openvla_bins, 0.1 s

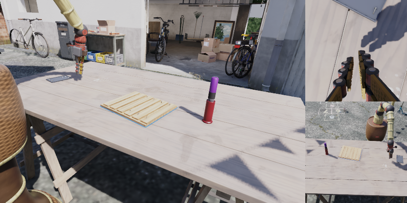R -513 -208 1292, -25 84 48, 19 -44 88, 10. Base. Camera 437, 4 -91 -41

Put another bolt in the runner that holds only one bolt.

113 124 136 126 147 133 20 128 128 128
